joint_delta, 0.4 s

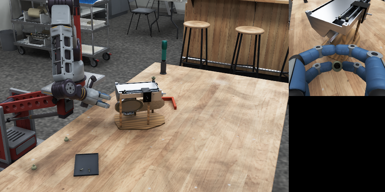R joints 57 41 111 46 81 -67, 653 -229 165, 30 83 -47, 94 -34 0, 0, tips 18 -8 130, 18 4 130, -18 16 130, -18 -16 130. Torso joints 380. Base. Camera 1390 -1491 825, -36 84 -40, 91 41 2

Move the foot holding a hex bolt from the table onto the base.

R477442516481538526500t500502499i500497498m500496499r500504499 B500500500
